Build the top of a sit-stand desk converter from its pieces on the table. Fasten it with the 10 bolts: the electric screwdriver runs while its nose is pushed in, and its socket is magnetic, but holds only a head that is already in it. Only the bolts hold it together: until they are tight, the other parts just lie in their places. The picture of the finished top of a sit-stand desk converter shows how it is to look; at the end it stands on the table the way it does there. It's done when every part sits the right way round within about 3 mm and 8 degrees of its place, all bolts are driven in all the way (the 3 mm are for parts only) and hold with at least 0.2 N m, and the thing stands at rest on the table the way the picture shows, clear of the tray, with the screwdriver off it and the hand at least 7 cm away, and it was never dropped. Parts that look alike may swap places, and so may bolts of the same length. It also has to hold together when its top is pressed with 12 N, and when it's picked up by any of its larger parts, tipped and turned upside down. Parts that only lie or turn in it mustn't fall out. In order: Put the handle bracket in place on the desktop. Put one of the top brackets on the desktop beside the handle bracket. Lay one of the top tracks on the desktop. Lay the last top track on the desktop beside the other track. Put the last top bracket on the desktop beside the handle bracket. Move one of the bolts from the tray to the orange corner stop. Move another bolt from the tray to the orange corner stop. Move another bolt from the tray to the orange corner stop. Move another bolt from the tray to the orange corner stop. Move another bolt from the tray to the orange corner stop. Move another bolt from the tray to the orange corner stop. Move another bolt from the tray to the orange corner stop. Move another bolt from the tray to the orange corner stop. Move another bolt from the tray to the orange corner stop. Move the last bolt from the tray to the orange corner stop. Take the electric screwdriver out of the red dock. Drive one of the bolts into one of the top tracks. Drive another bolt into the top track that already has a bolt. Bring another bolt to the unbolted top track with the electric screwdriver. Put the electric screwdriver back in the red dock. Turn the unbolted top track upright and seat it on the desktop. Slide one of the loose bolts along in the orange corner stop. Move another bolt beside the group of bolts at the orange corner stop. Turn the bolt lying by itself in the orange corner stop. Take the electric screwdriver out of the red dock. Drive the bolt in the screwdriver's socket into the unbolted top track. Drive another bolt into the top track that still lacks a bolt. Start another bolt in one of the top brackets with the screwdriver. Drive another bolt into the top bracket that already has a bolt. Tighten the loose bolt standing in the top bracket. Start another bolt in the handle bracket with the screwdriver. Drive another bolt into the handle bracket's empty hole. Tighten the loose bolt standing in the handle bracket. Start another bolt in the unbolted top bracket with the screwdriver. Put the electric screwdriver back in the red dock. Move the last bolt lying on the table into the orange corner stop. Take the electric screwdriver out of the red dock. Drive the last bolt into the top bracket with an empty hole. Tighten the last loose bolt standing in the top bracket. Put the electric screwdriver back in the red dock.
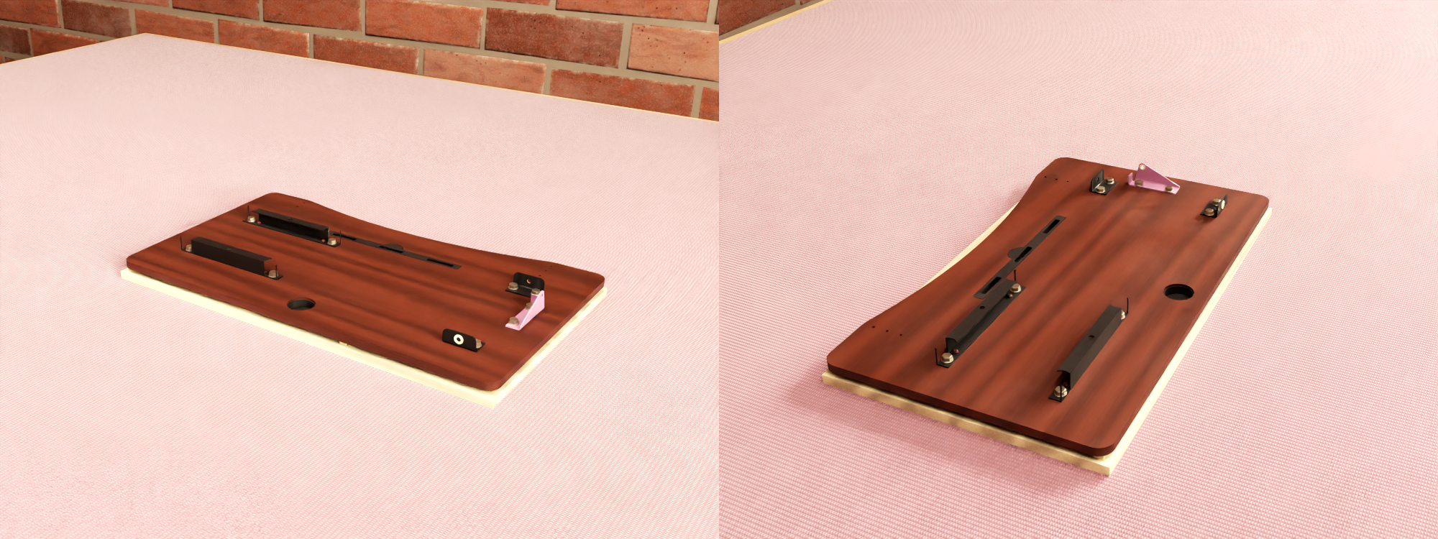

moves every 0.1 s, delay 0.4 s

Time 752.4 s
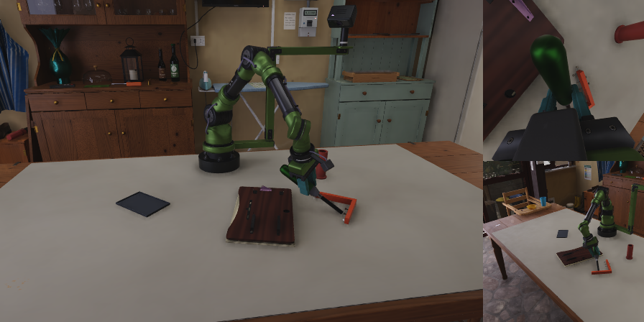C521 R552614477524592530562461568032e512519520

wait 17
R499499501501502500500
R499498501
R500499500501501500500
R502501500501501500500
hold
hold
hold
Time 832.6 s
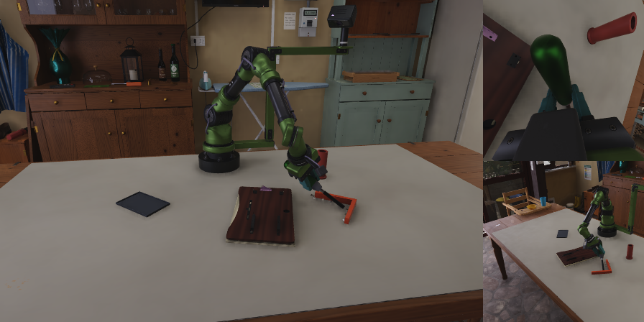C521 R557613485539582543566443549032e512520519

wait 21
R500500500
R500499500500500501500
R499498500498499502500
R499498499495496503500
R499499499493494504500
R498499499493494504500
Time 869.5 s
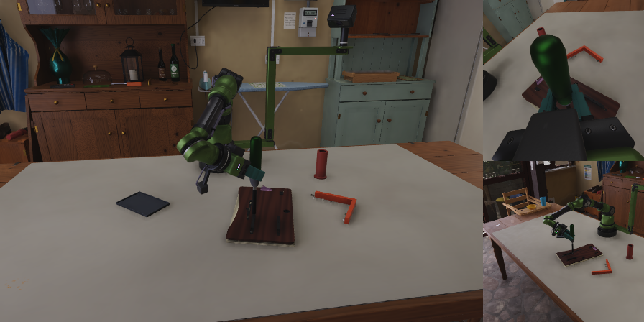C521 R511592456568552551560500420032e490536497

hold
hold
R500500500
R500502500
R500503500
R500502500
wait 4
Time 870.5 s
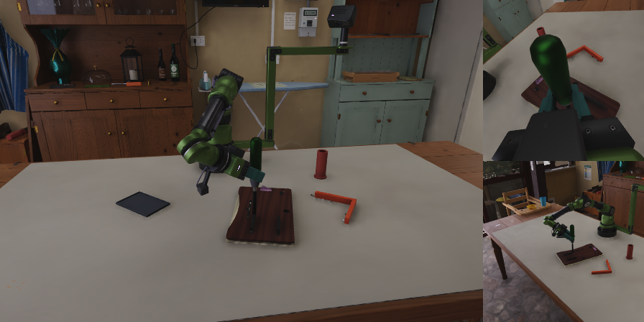C521 R511593456568552551560500420032e491536497

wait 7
R500501500
R500503500
R500505500
R500507500
R500507500
R500508500
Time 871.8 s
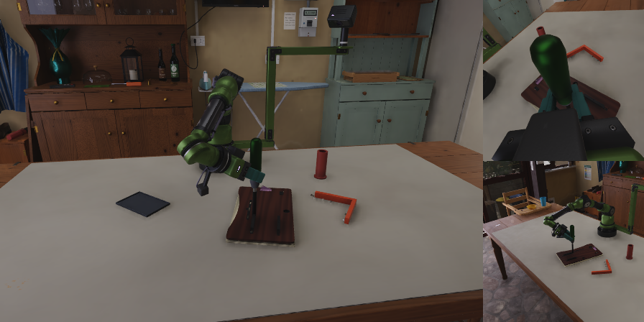C521 R511593456568552551560500420032e491536497

R500508501
hold
hold
R500508501
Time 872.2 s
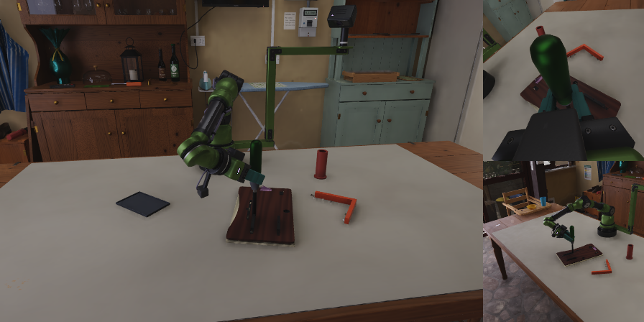C521 R511594456568552551560500420032e491537496

hold
hold
hold
hold
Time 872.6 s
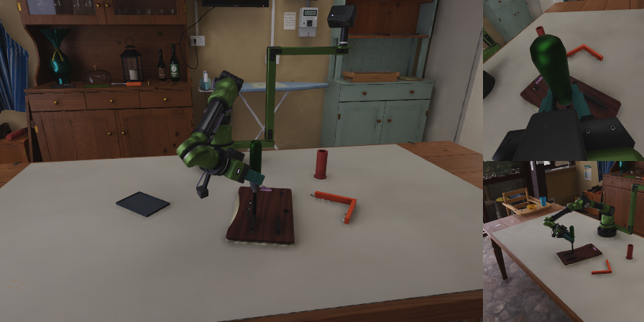C521 R511594456568552551560500420032e491538496

hold
hold
hold
hold
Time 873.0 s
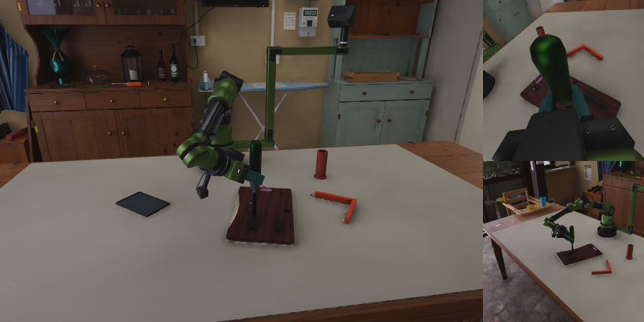C521 R511594456568552552560500420032e491538496

hold
hold
hold
hold
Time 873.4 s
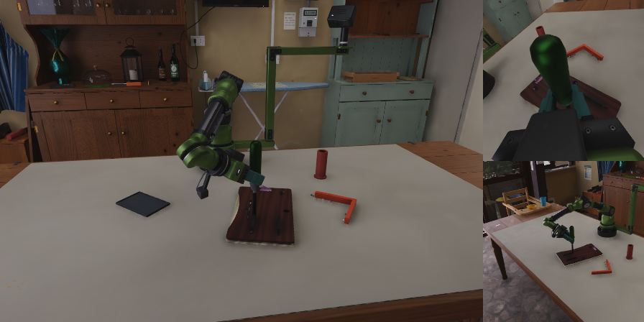C521 R511595456568552552560500420032e491538496

hold
hold
hold
hold
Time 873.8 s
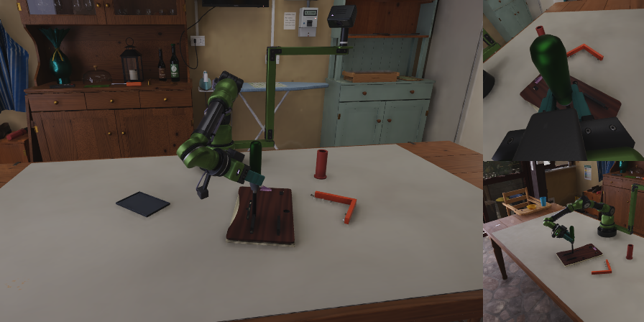C521 R511595456568552552560500420032e491538496

hold
hold
hold
Re512506500
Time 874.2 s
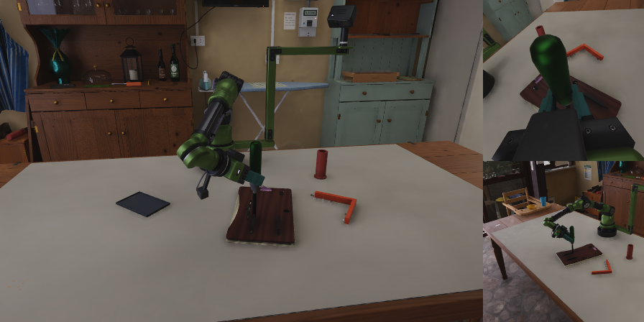C521 R511595456568552552560500420032e491538496

hold
hold
hold
hold
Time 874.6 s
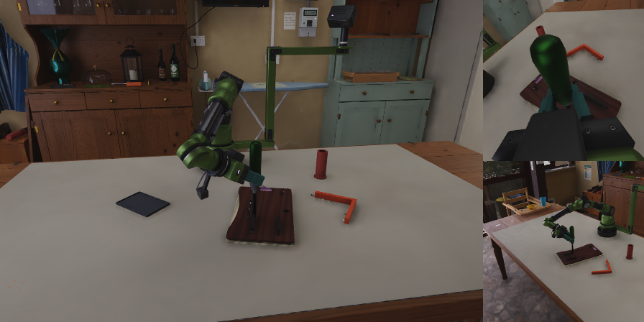C521 R511595456568552552560500420032e491538496

hold
hold
hold
hold
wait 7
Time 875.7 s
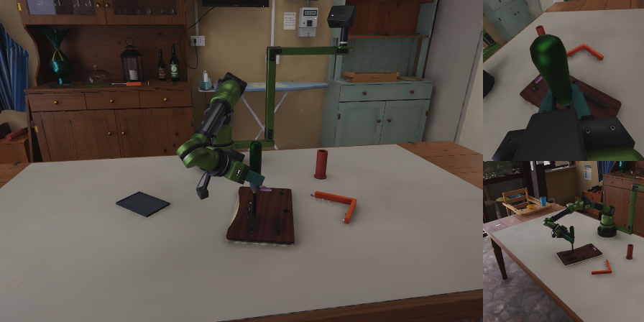C521 R511595456568552552560500420032e493539496

R500503501
R501499501499500501500
R503498503497500503500
R505501505495500505500
R508502508493500507500
R510503510490500510500
R512504512488499511500
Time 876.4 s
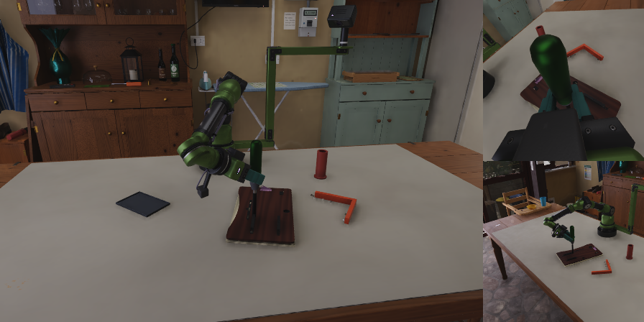C521 R511594456568553551560500420032e493539496

R512505512488499512500
R511506511489499511500
R509506510490499509500
R507504508492500507500
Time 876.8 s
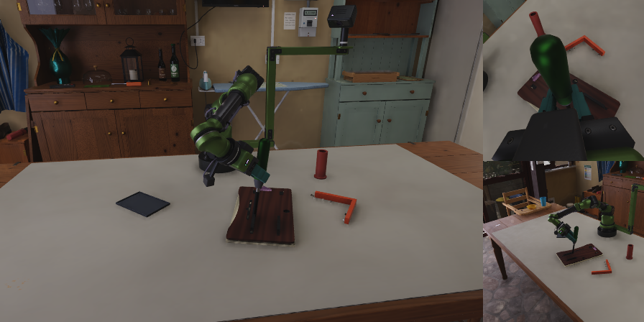C521 R515595460560567543560498420032e506535502

R505502505495500505500
R504498504497500503500
R503494504
R503493503
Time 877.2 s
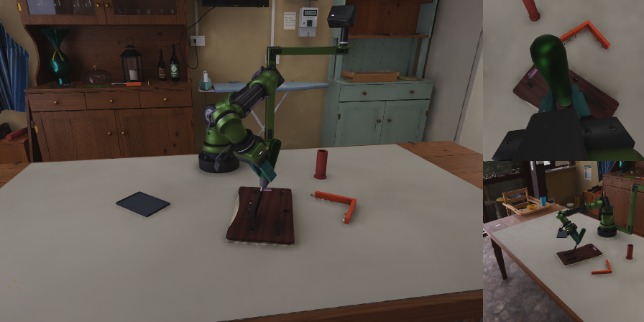C521 R519597464548582531561495421032e523535514

hold
hold
hold
hold
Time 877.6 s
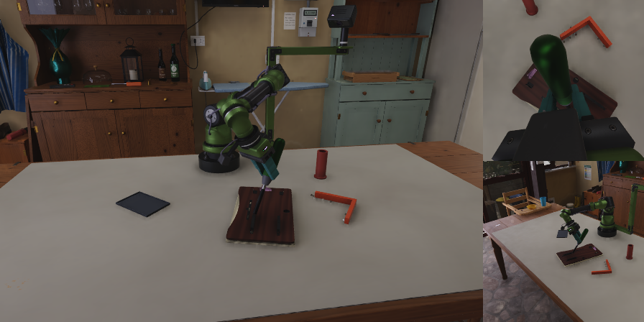C521 R521596466544585528561494421032e528535519

Re497496500
hold
hold
hold
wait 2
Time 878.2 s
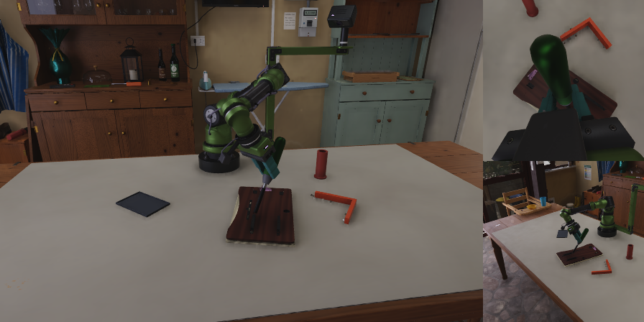C521 R521596466544585528561494421032e528534520

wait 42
R500497501500498500500
R500494503499496499500
R501493506499494498500
R503493510498491498500
R504494513497488498500
R503495514497485497500
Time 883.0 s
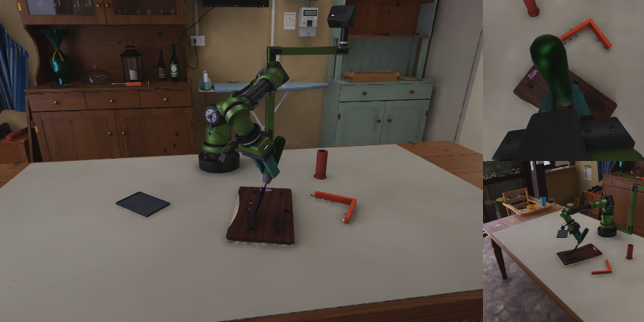C521 R521595466544585529563494423032e527533520

R503496516497483496500
R504498517497483496500
R503499517497483496500
R503499517497483496500
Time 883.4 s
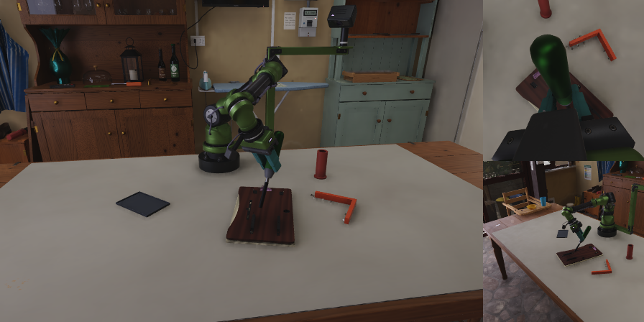C521 R523593471542585532574489434032e526529523

R503500516496483496500
R503500516496483496500
R503501516496483496500
R503502516496484496500
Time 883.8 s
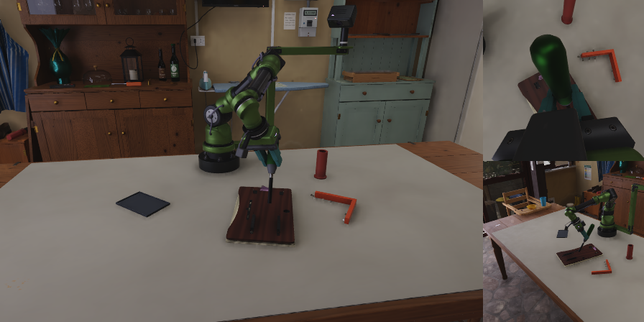C521 R524592478538584538588481456032e525524527

R503502516496484495500e490487511
R504503517496484495500e485484510
R504505516495484495500e484484510
R503506516495484494500e484486509
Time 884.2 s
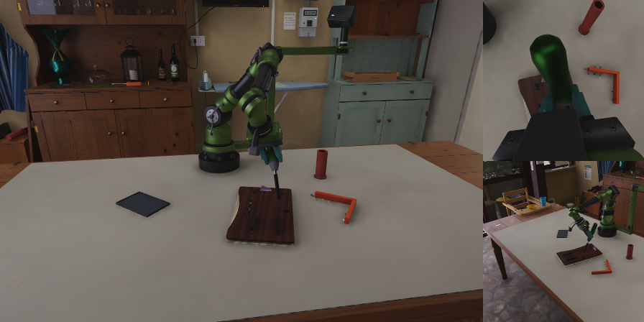C521 R526593486532585542595473482032e524519533

R503507516495484493500e484487508
R504508516494485493500e483488507
R505509517494485493500e483488507
R504510518494485492500e484490506
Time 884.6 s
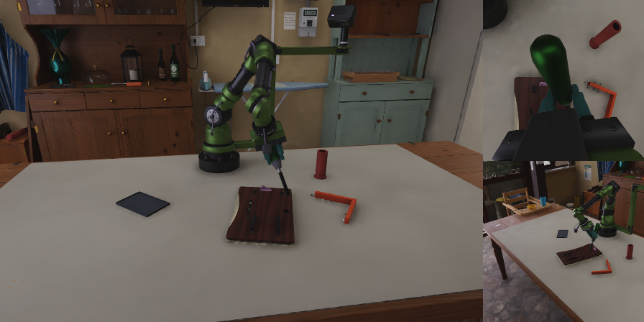C521 R528595493528586543594466508032e518513537

R505512517495486491500e485492503
R505514517495487491500
R505514515495489492500
R504515513496491492500
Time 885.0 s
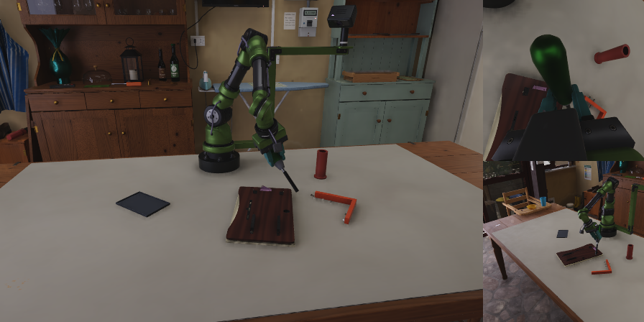C521 R530600500527587541584458533032e511508541

R503514509497493494500
R501513506498496496500
R500508503499498498500
R500503501
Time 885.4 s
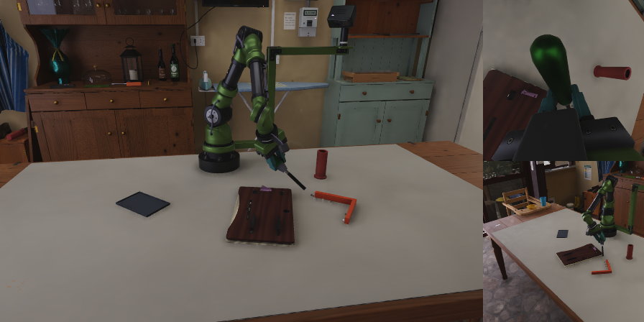C521 R532606507531586540570451551032e507505542

hold
hold
hold
hold
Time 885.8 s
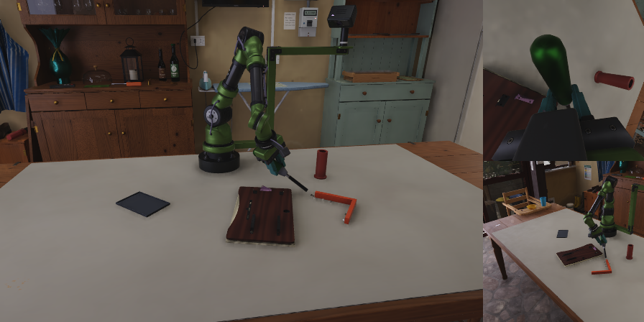C521 R533611510534586539564449557032e508506541

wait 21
R502501499
R504503498
R504505498
R502505499
R501504499
R501502499
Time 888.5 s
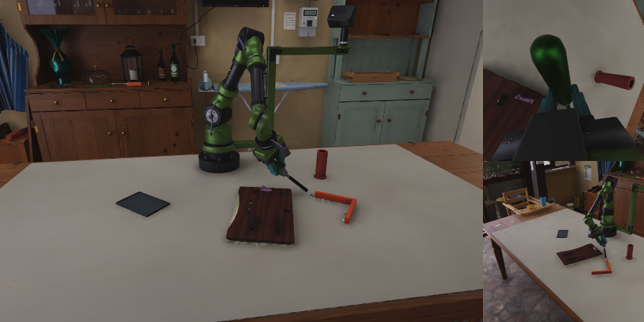C521 R533611509533586539565449557032e509507541

R501501499
R501501500501500501500
hold
hold
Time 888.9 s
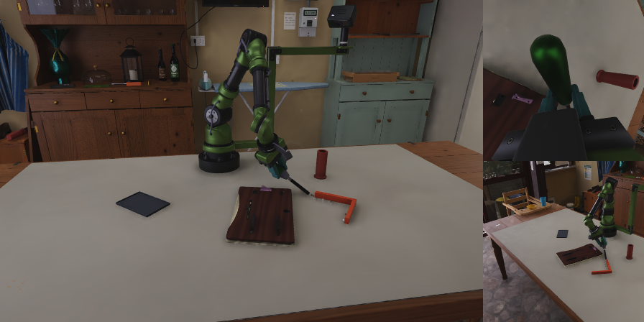C521 R534614509533586539565449557032e511508539

Re495499497
hold
hold
hold
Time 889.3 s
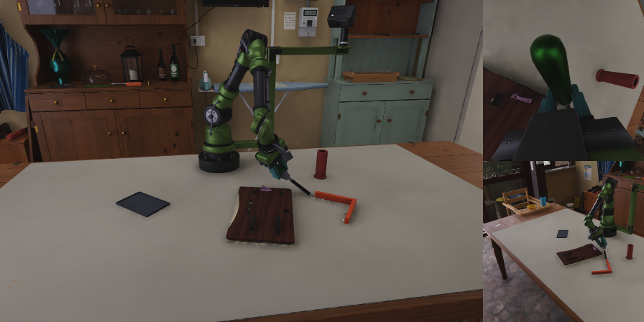C521 R535614508534585539564448557032e511508539

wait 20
R499499500
R499498500500499502500
R500497501498499503500
R500498501494498503500
R500499501492497504500
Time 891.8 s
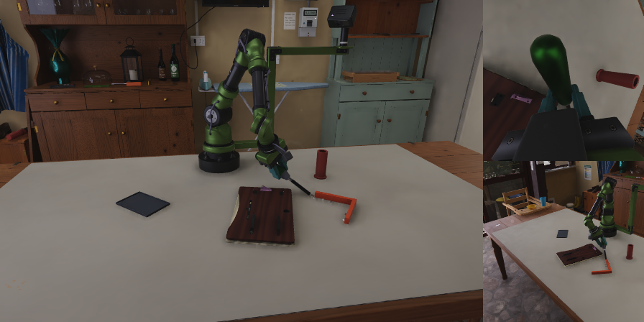C521 R535614509534585539564448557032e509508538

R501500502490496506500
R501500501489495506500
R500499501491496505500
R500500501494498504500
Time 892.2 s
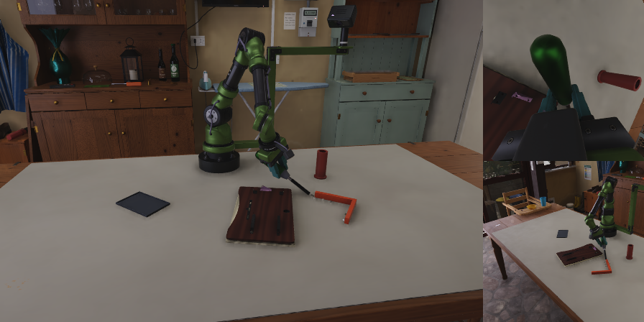C521 R534613509530588536565453560032e509507541

R501501500497499502500
R501501499
hold
hold
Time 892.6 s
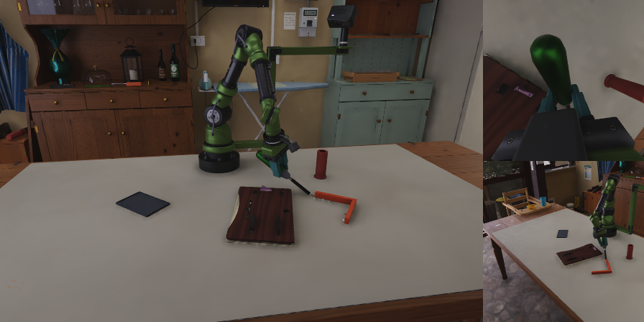C521 R535614509521595524564468570032e507504548

R500500500
hold
Re496499496
hold
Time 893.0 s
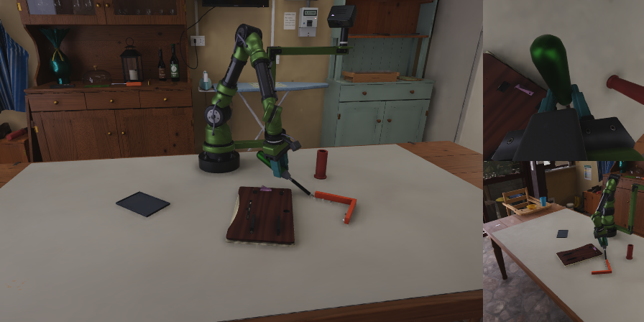C521 R535614509519596522564471571032e507504549

hold
hold
hold
hold
hold
